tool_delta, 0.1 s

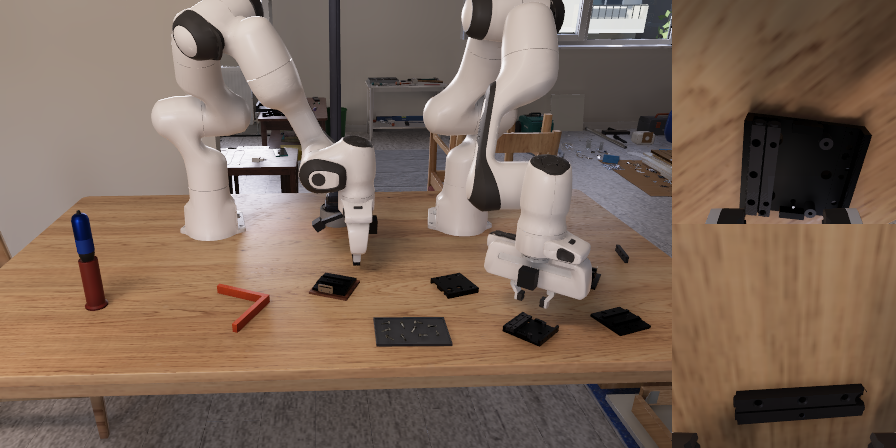R 47 589 1270, 0 100 10, -3 -10 99, 80. L 391 562 965, 2 100 1, 78 -1 -62, 36. Camera 631, 0 38 92, 100 0 0

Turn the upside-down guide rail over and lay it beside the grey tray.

R500500500 L491485516500497512500
